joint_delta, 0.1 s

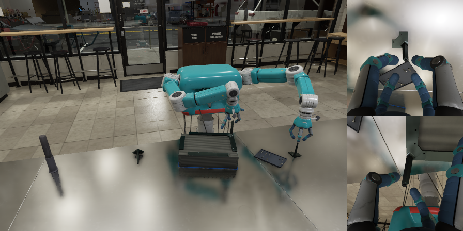R joints 90 19 -55 81 97 -98 -130, 409 48 176, -21 19 -96, -84 -53 8, 28, tips 0 -21 123, 94 0 110, 0 21 123, -95 0 110. L joints 98 61 -98 69 -70 78 77, 578 358 126, 0 0 -100, 61 80 0, 34, tips 0 24 123, 23 0 123, 0 -23 123, -24 0 123. Torso joints 341. Base. Camera 1515 -421 793, -89 10 -45, 13 99 -3

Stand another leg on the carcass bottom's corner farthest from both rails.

R517503514495515483505505t500497500i503500497m500503500r498500498 L500500500500500500500501t500501500i500500500m500500500r499500500 B500500500
